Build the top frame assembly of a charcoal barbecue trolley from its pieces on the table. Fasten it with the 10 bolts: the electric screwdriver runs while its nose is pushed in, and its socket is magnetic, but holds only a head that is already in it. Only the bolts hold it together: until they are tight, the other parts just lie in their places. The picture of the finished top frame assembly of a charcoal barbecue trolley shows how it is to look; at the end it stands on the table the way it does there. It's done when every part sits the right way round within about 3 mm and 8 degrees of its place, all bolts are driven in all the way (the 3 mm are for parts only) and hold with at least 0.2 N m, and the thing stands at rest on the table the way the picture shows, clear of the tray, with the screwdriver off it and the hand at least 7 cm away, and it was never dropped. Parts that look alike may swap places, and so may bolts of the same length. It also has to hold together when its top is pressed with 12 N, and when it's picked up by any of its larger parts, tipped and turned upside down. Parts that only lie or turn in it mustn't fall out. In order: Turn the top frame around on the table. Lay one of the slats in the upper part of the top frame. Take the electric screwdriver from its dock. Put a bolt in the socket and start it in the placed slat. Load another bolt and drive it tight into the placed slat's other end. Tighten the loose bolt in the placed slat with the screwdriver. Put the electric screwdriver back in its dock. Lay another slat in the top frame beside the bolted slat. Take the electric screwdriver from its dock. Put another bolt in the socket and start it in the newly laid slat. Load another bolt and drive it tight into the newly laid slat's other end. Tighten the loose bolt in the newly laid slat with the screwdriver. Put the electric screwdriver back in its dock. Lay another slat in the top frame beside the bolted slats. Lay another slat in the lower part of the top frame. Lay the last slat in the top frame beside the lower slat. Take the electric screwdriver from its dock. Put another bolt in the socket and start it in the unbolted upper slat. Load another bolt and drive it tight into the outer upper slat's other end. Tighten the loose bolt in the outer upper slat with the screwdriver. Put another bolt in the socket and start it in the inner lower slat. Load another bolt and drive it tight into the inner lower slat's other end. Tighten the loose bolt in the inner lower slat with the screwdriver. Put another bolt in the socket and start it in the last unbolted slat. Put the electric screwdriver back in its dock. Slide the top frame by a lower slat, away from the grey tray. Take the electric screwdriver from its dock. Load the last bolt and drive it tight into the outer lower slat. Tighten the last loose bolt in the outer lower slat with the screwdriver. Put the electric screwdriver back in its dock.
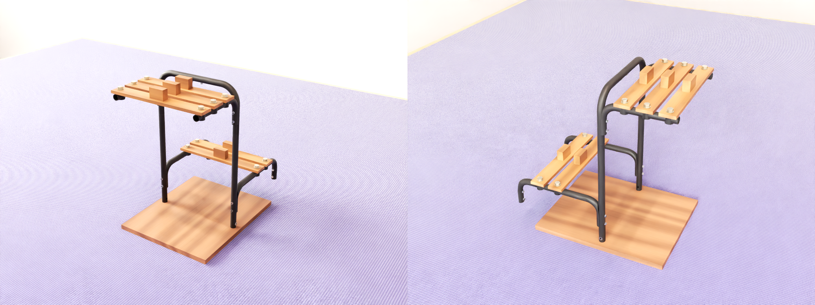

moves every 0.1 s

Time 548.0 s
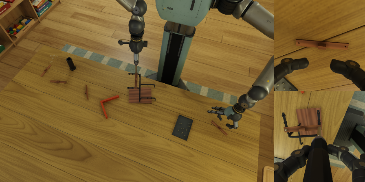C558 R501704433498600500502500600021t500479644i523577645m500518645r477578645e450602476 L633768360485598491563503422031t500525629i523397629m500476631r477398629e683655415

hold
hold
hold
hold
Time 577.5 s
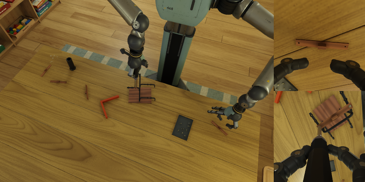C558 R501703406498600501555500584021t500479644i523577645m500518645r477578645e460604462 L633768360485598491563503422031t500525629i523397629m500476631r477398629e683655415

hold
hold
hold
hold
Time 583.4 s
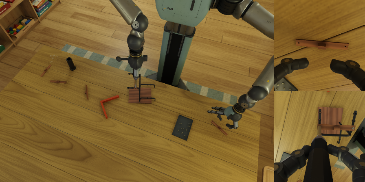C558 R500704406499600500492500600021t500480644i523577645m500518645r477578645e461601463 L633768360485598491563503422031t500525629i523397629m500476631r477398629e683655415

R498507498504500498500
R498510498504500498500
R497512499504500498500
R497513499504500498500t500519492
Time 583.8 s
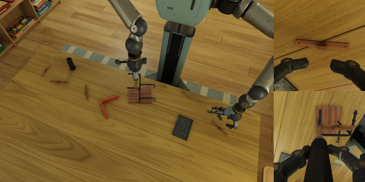C558 R500705404502600505492495600021t500480644i523577645m500519645r477578645e463602460 L633768360485598491563503422031t500525629i523397629m500476631r477398629e683655415

R497515500504500498500m500470486
R498515502
hold
R499515504
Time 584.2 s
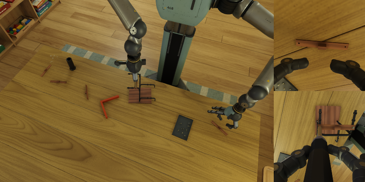C558 R500705403503600507492493599021t500480644i523577645m500519645r477578645e464603459 L633768360485598491563503422031t500525629i523397629m500476631r477398629e683655415

hold
hold
R499515504
hold
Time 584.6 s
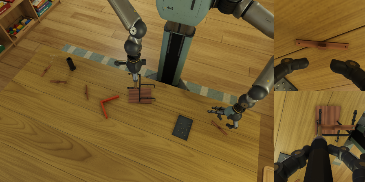C558 R500705403503600507492493599021t500480644i523577645m500519645r477578645e464603459 L633768360485598491563503422031t500525629i523397629m500476631r477398629e683655415

hold
hold
hold
hold
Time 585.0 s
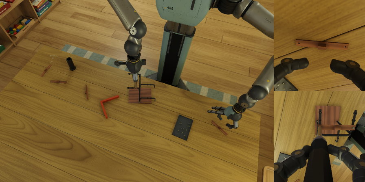C558 R500705403503600507492493599021t500480644i523577645m500519645r477578645e464603459 L633768360485598491563503422031t500525629i523397629m500476631r477398629e683655415

hold
hold
hold
hold
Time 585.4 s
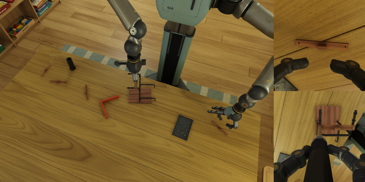C558 R500705403503600507492493599021t500480644i523577645m500519645r477578645e464603459 L633768360485598491563503422031t500525629i523397629m500476631r477398629e683655415

hold
hold
hold
hold
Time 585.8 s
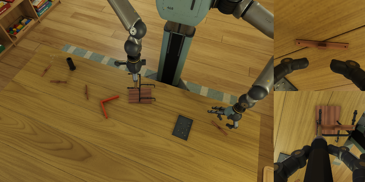C558 R500706403503600507492493599021t500480644i523577645m500519645r477578645e464603459 L633768360485598491563503422031t500525629i523397629m500476631r477398629e683655415

hold
hold
hold
hold
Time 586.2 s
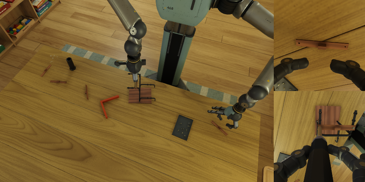C558 R500706403503600507492493599021t500480644i523577645m500519645r477578645e464603459 L633768360485598491563503422031t500525629i523397629m500476631r477398629e683655415

hold
hold
hold
hold
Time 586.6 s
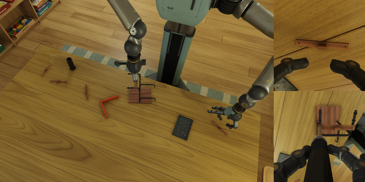C558 R500706403503600507492493599021t500480644i523577645m500519645r477578645e464603459 L633768360485598491563503422031t500525629i523397629m500476631r477398629e683655415

hold
hold
hold
hold
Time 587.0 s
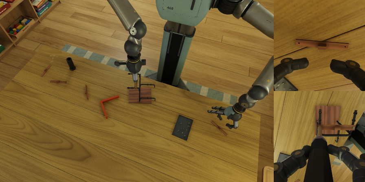C558 R500706403503600507492493599021t500480644i523577645m500519645r477578645e464603459 L633768360485598491563503422031t500525629i523397629m500476631r477398629e683655415

hold
hold
hold
hold
